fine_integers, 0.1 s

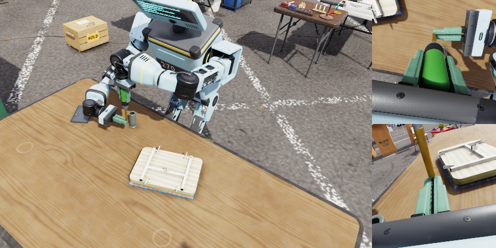R 464 -46 125, -27 96 -10, 96 27 -1, 3. L 462 -38 276, 0 1 -100, 2 -100 -1, 33. Base. Camera 1232 803 1094, -64 -40 -65, -58 81 7
46364,-4624,12520,-10687,-14057,-9594,270,46156,-3770,27565,-31322,-237,71,3285,0,0,0

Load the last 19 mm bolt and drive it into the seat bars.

46279,-4574,12798,-10538,-13949,-9721,584,46201,-3788,27397,-31381,-243,83,2274,-3,9,0
